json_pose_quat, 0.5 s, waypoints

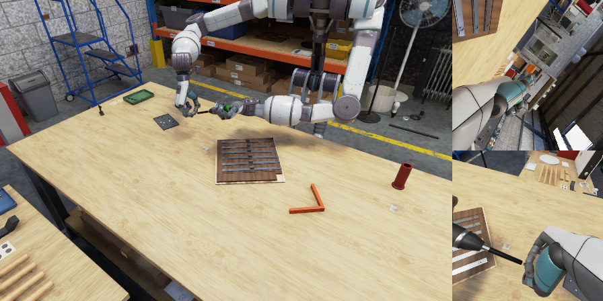R 568 -422 140, -33 36 -87, 87 -24 -43, 0, tips 24 49 133, 28 65 135, 9 55 84. L 633 -253 295, 44 -35 83, -88 -1 47, 0, tips 85 -117 98, 32 -63 101, 7 -58 96. Base. Camera 1591 313 844, -70 -39 -60, -47 88 -3
{"right": {"position": [0.568, -0.422, 0.140], "rotation": [0.252, -0.787, -0.562, 0.031], "gripper": 0.000, "thumb": [0.024, 0.049, 0.133], "index": [0.028, 0.065, 0.135], "middle": [0.009, 0.055, 0.084]}, "left": {"position": [0.633, -0.253, 0.295], "rotation": [0.703, 0.290, 0.047, 0.648], "gripper": 0.000, "thumb": [0.085, -0.117, 0.098], "index": [0.032, -0.063, 0.101], "middle": [0.007, -0.058, 0.096]}, "base": [0.000, 0.000, 0.000]}

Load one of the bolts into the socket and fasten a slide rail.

{"right": {"position": [0.569, -0.420, 0.138], "rotation": [0.221, -0.801, -0.557, -0.001], "thumb": [0.025, 0.052, 0.132], "index": [0.029, 0.064, 0.134]}, "left": {"position": [0.633, -0.254, 0.297], "rotation": [0.702, 0.292, 0.045, 0.648], "thumb": [0.084, -0.117, 0.099], "index": [0.032, -0.062, 0.098], "middle": [0.007, -0.058, 0.093]}}
